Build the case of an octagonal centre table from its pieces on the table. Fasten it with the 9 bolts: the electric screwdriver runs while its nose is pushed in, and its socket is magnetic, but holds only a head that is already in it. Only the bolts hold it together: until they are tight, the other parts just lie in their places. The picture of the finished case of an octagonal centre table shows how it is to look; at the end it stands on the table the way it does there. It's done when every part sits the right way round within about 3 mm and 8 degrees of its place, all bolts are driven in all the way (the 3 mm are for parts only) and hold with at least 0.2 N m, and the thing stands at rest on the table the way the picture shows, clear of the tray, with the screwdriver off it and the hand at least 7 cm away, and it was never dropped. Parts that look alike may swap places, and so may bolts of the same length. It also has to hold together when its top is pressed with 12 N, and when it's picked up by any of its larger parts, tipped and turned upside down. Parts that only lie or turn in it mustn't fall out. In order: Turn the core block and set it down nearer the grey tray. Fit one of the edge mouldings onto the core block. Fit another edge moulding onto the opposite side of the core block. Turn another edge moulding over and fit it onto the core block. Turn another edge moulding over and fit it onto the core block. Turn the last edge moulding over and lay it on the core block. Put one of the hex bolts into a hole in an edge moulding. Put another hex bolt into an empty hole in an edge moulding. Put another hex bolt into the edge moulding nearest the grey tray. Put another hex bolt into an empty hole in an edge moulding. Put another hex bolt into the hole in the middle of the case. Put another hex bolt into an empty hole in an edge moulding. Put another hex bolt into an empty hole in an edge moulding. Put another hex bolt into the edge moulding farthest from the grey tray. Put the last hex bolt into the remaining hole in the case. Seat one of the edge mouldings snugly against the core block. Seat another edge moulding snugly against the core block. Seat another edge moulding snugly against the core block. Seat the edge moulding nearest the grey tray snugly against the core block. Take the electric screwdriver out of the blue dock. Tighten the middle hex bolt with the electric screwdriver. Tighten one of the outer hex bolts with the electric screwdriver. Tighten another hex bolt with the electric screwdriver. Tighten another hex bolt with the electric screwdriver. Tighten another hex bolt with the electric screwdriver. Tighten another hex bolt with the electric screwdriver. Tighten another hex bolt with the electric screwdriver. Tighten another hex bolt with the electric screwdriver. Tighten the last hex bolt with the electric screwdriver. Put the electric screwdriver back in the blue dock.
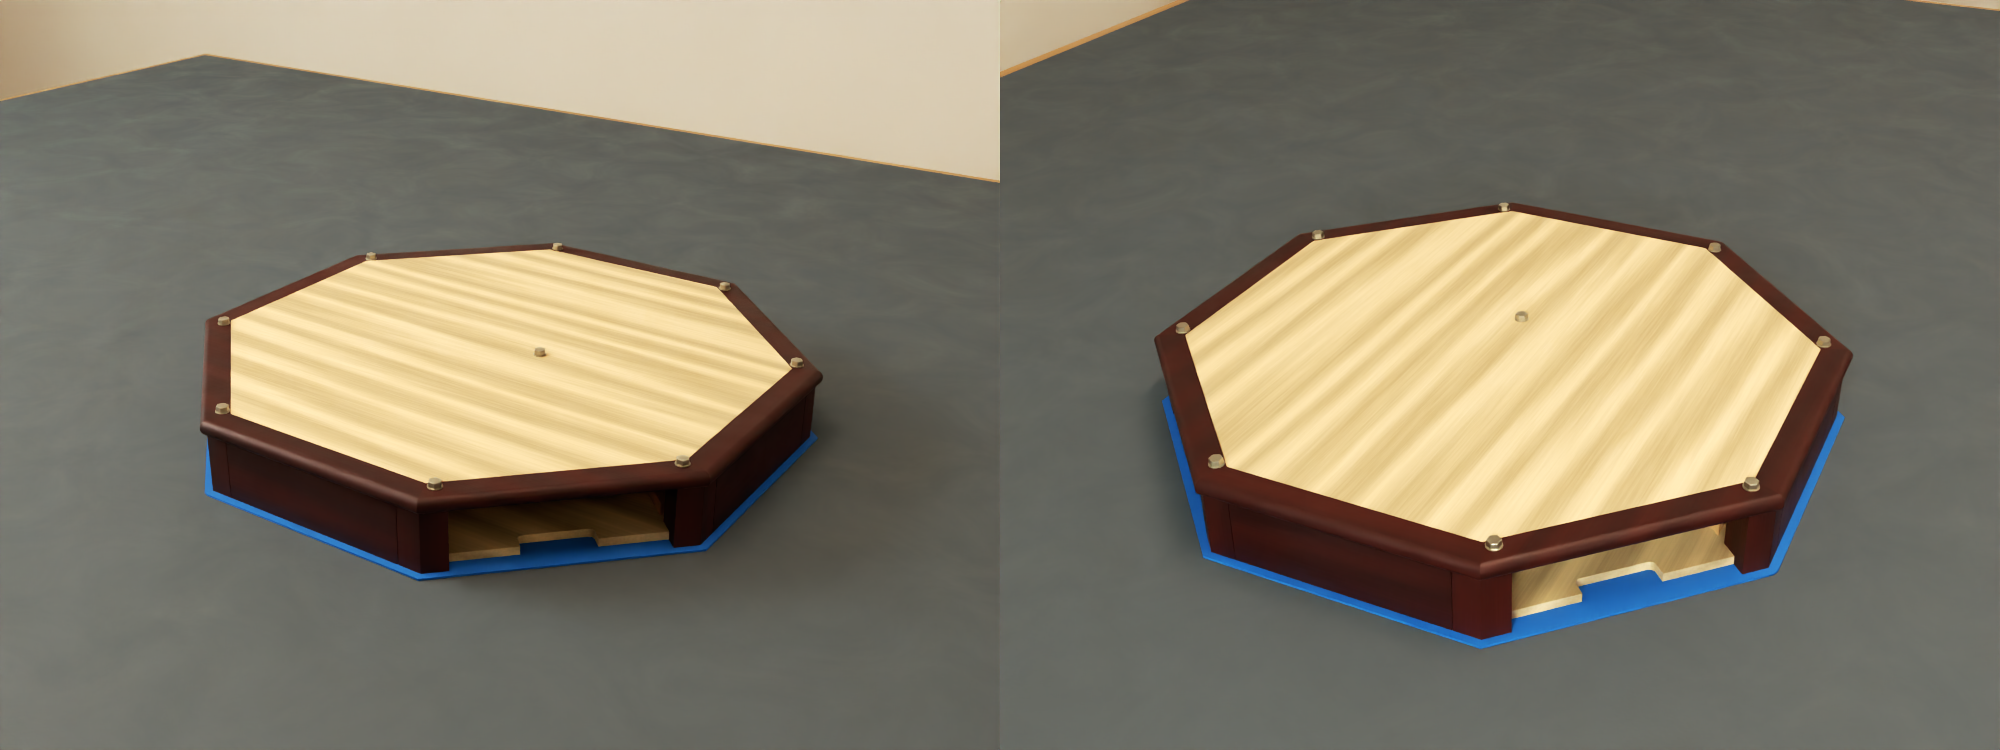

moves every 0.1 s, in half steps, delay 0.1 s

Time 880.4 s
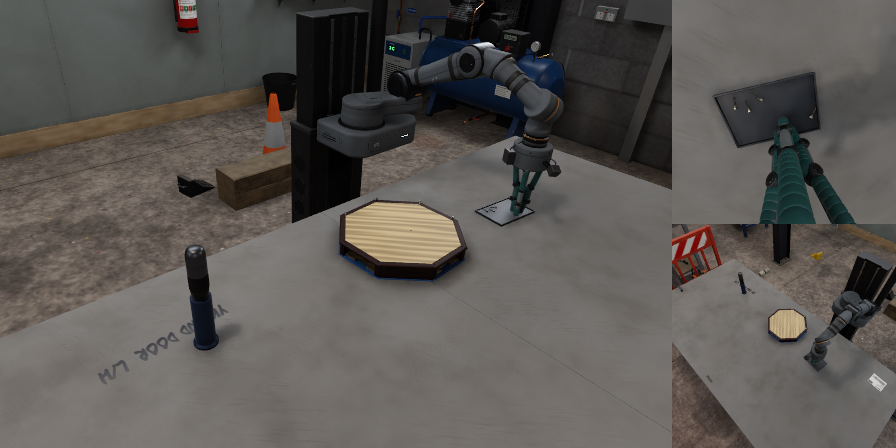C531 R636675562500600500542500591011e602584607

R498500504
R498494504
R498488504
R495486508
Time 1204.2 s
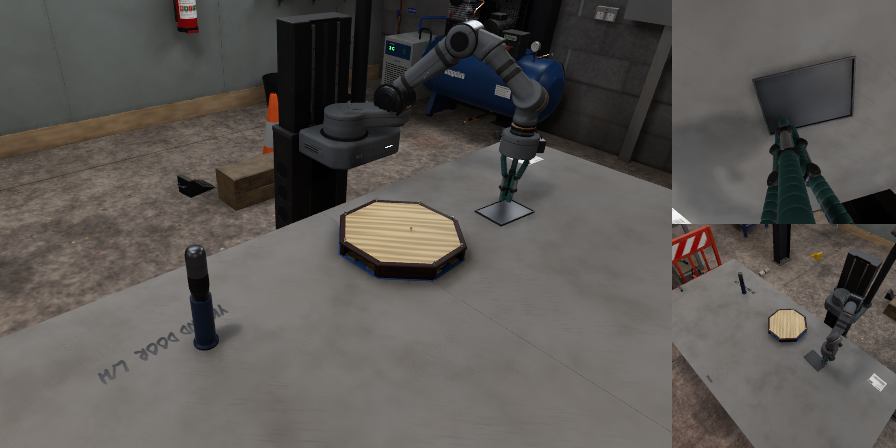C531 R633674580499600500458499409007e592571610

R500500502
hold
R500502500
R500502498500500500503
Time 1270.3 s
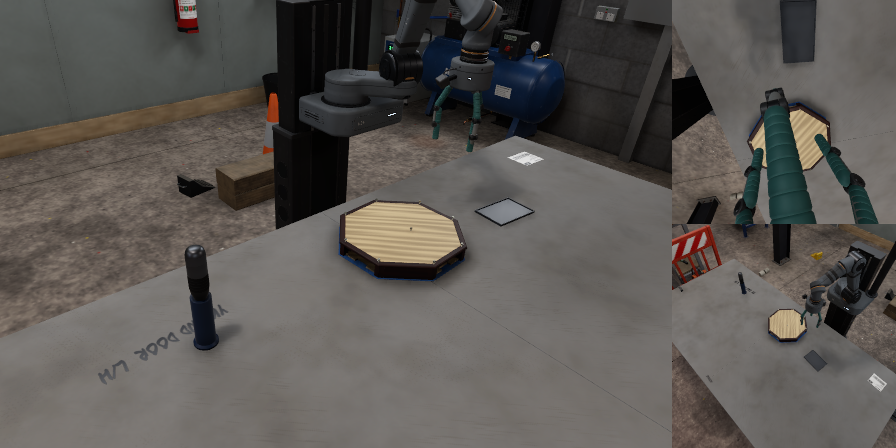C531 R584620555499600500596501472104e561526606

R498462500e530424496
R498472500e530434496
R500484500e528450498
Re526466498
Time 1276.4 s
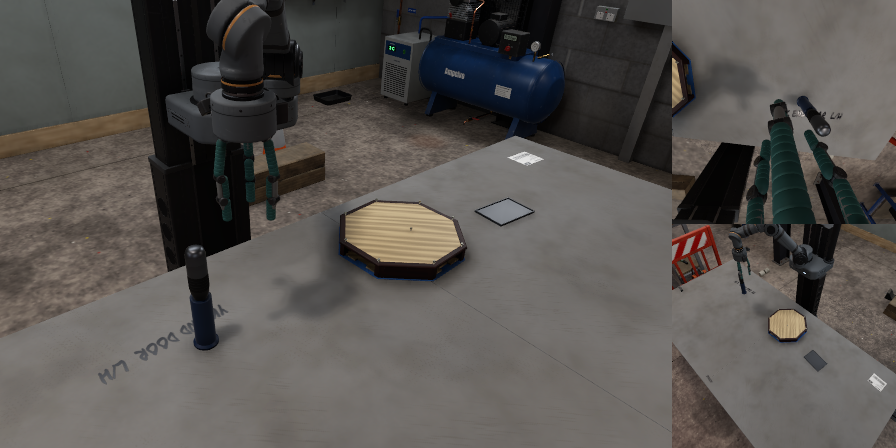C531 R466611440500600501505501400069e468524498

R438502426498554500500
R445502436498548500500
R458500453498536500500
R476500470498522500500
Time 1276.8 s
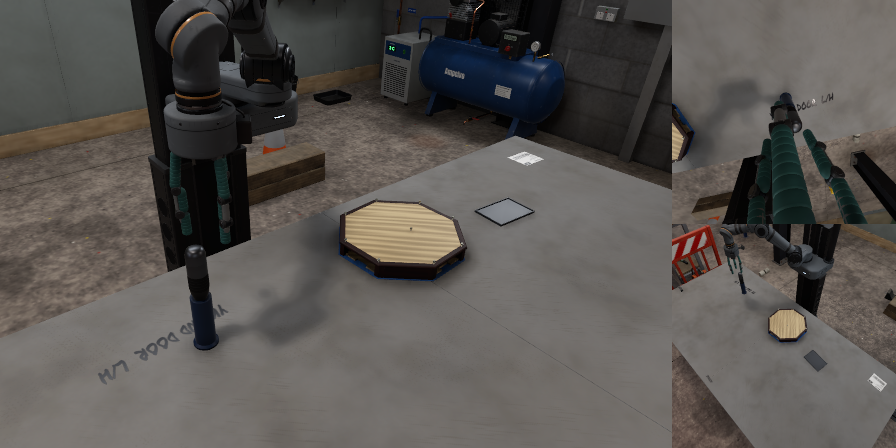C531 R453611425500600501466501406064e460531484

R491500485498510500500
R498500496498502500503
R500498500498500500503
R500498500500500500503
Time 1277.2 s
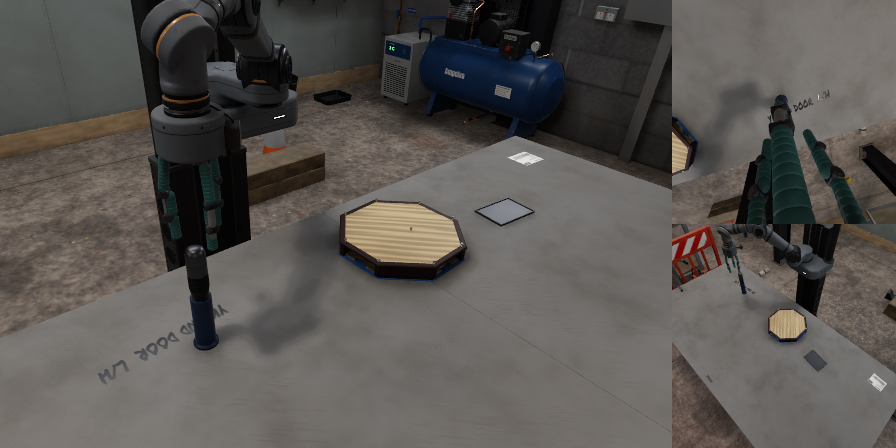C531 R451611422500600501459500409064e457533480

R500500500500500500503
R500502500500500500503
R502500500500500500496
hold
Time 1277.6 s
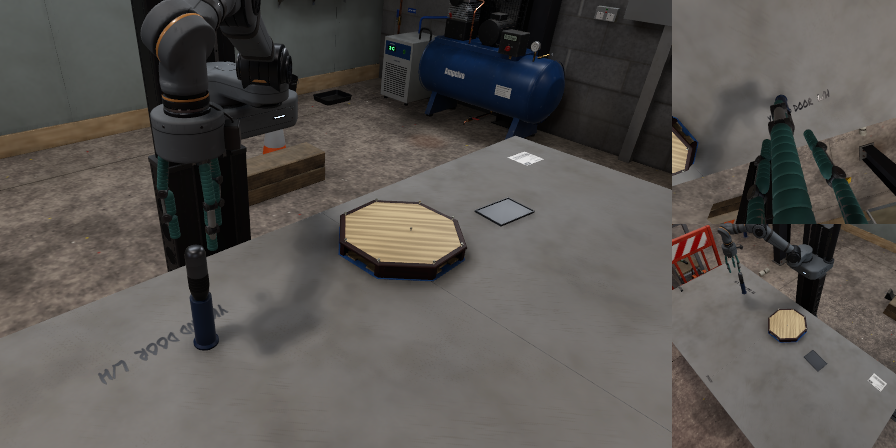C531 R451611422500600501459500409067e457532480

hold
hold
hold
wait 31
R491506511
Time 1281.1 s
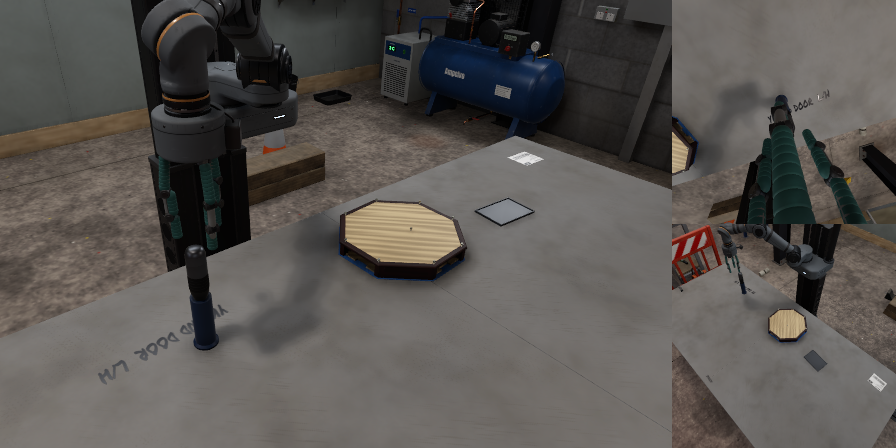C531 R451611422500600501459500409062e457533480

R480514524
R474522532
R474528532500500500497
R482542521500500500507e497512514
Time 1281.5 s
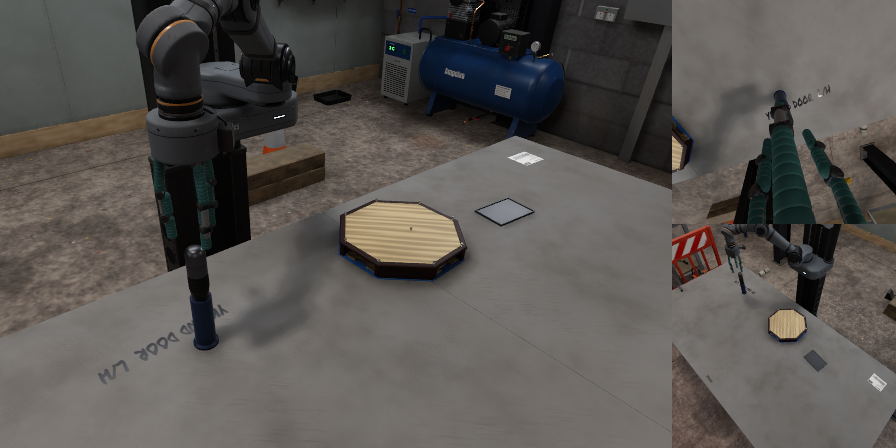C531 R447615427500600500459500409062e456531484

R491556509500500500506
R498566502
R500570500500500502506
R500568500
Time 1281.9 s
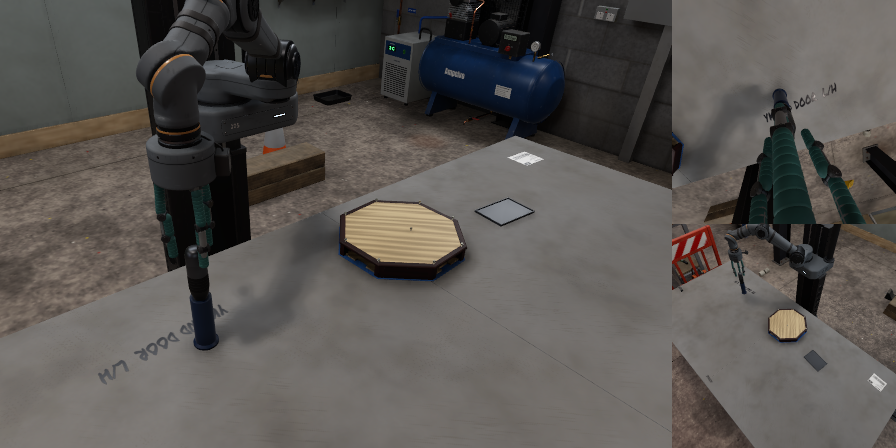C531 R445627429500600501459501409056e456536484

R500568502
R498560502
R500550498
R500530498
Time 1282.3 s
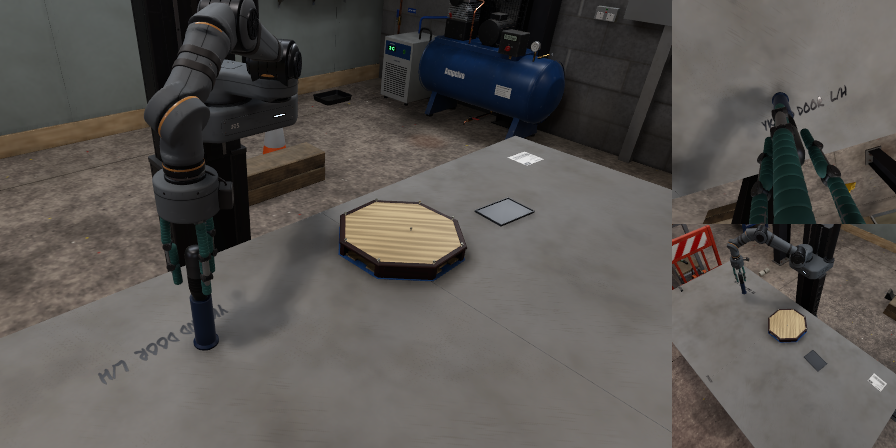C531 R445641429500600501459501409055e455543482

R500512500498500500503
hold
R500498500500500500496
hold
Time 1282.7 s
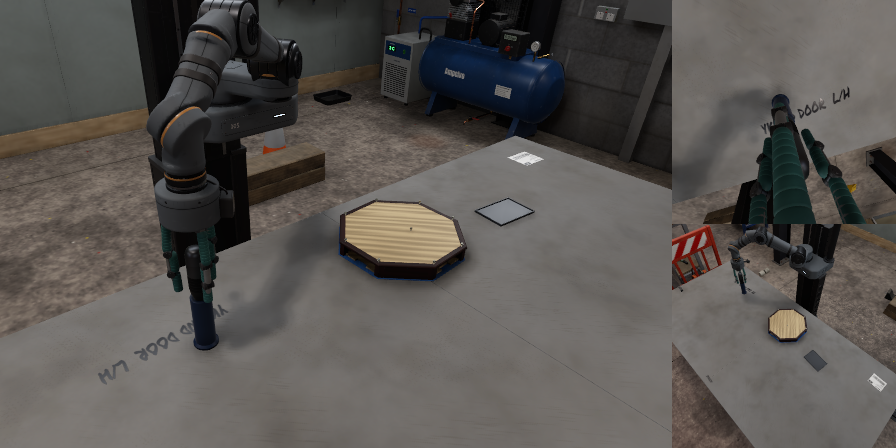C531 R445644429500600500459500409058e455545481

hold
hold
hold
hold
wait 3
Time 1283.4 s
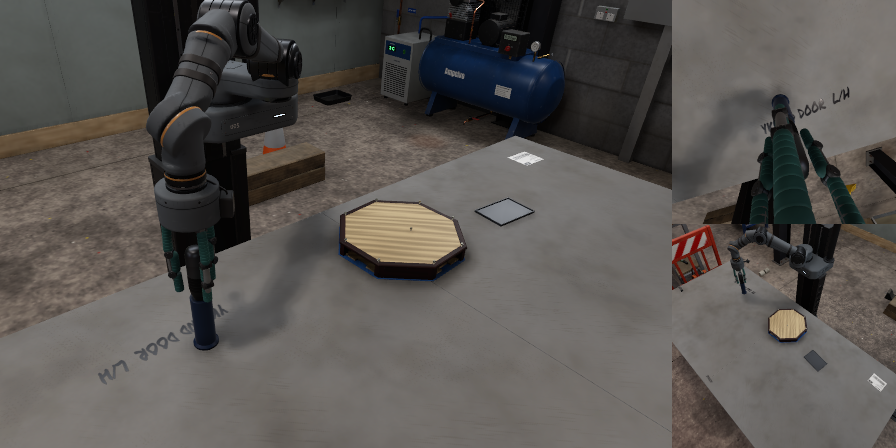C531 R445644429500600501459500409054e455545481

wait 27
R500500500500500500494
R498500500
R498500500500500500460
R498500502500500500460
R500500502500500500460
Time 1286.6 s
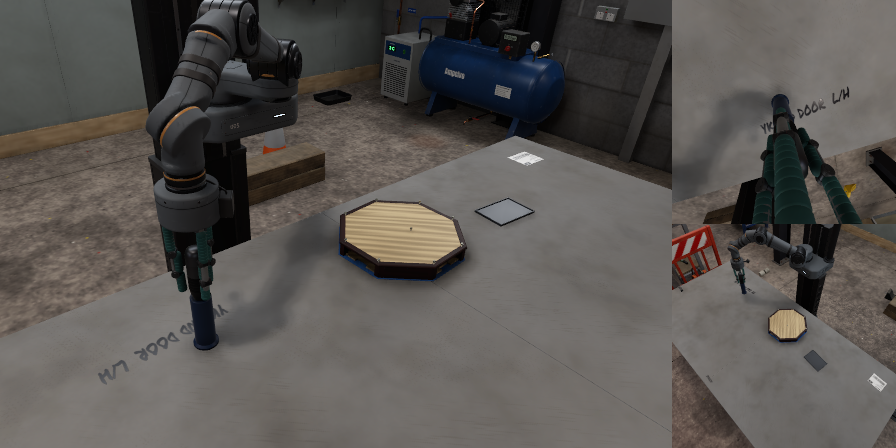C531 R445644429500600501459500409037e455545481

R500500500500500500490
R500500500500500500490
R500500500500500500490
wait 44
R500492500
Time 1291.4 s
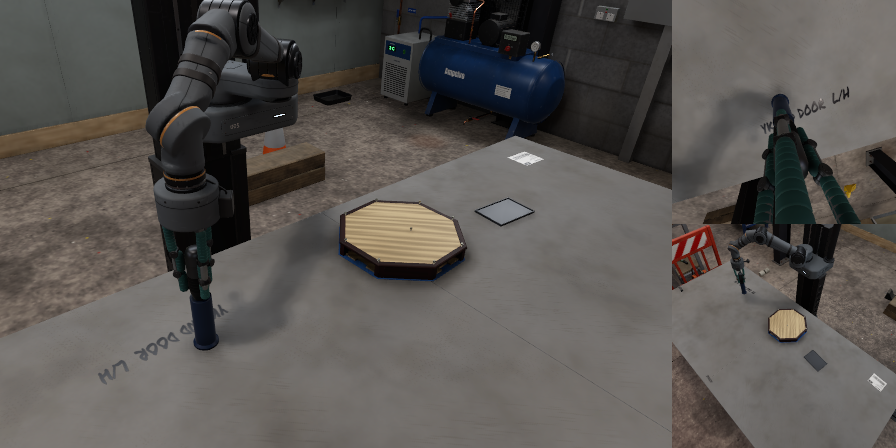C531 R445644429500600500459500409036e455545481

R500472500
R500448500
R500428500
R500422502
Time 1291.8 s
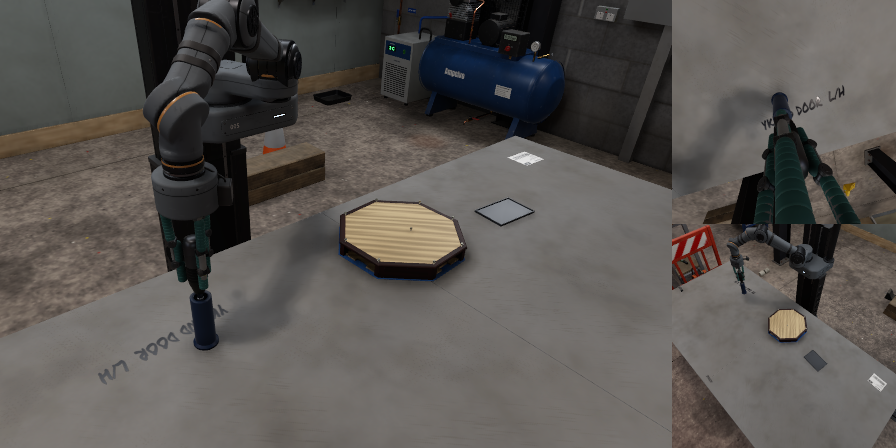C531 R445637429500600500459500409036e455541482

R500424500
R500426500
R500424502
R509434509
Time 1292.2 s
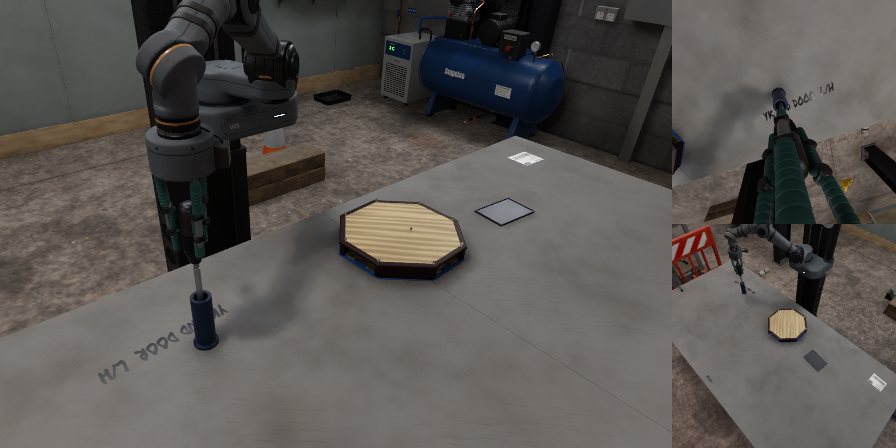C531 R445620429499600500459500409036e456533485

R530460526
R555484544
R572500557e546486555
R577506563
